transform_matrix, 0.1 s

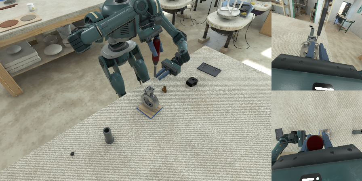R 500 -132 383, 49 8 -87, 16 -99 0, 35. L 487 -101 196, 0 -98 -19, -100 0 0, 16. Base. Camera 973 -618 836, -56 40 -73, 63 78 -5
right matrix: 0.857 0.164 0.488 0.500 0.143 -0.987 0.080 -0.132 0.495 0.001 -0.869 0.383; gripper: 0.035
left matrix: -0.003 -1.000 -0.002 0.487 -0.186 0.002 -0.983 -0.101 0.983 -0.002 -0.186 0.196; gripper: 0.016
base: 0.000 0.000 0.000

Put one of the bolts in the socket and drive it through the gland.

right matrix: 0.858 0.164 0.487 0.499 0.143 -0.986 0.080 -0.160 0.494 0.001 -0.870 0.373; gripper: 0.000
left matrix: -0.003 -1.000 -0.002 0.487 -0.205 0.002 -0.979 -0.100 0.979 -0.002 -0.205 0.194
